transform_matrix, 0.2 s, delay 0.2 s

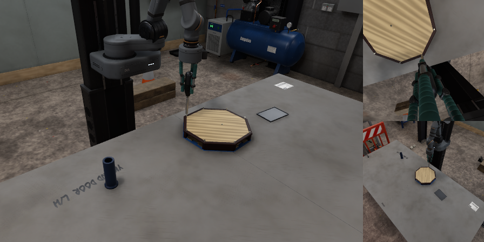R 346 179 187, -2 1 -100, 43 -90 -2, 36. Base. Camera 1184 -618 715, -63 58 -52, 66 75 4
matrix: 0.905 0.425 -0.019 0.346 0.426 -0.905 0.013 0.179 -0.012 -0.020 -1.000 0.187; gripper: 0.036
base: 0.000 0.000 0.000

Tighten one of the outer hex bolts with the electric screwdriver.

matrix: 0.905 0.425 -0.018 0.347 0.426 -0.905 0.012 0.180 -0.011 -0.019 -1.000 0.188; gripper: 0.026
